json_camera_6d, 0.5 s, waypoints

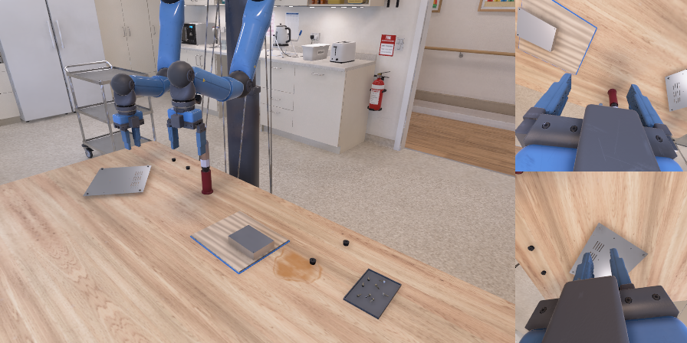R -469 -102 1300, -1 90 44, -63 34 -70, 30. L -217 -75 1082, 0 90 44, -88 -21 42, 94. Base. Camera 694, 0 -90 -44
{"right": {"position": [-0.469, -0.102, 1.300], "rotation": [0.773, 0.284, -0.568, -0.635, 0.337, -0.696], "gripper": 0.030}, "left": {"position": [-0.217, -0.075, 1.082], "rotation": [-0.470, 0.392, -0.791, -0.883, -0.206, 0.423], "gripper": 0.094}, "base": [0.000, 0.000, 0.000]}

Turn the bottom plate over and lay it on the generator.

{"right": {"position": [-0.468, 0.031, 1.373], "rotation": [0.768, 0.286, -0.573, -0.641, 0.335, -0.691], "gripper": 0.030}, "left": {"position": [-0.217, -0.075, 1.083], "rotation": [-0.470, 0.391, -0.791, -0.883, -0.206, 0.423], "gripper": 0.094}, "base": [0.000, 0.000, 0.000]}
